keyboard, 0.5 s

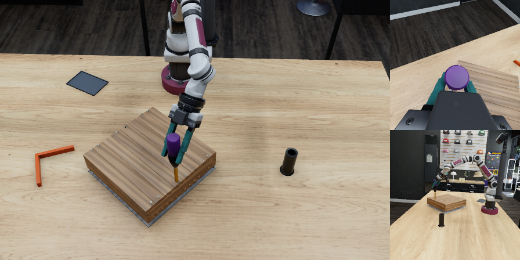R -72 845 670, -34 78 -52, -84 0 54, 36. Camera 1080, -1 74 67, 100 1 0

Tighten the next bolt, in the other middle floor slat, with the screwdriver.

> f3 x35
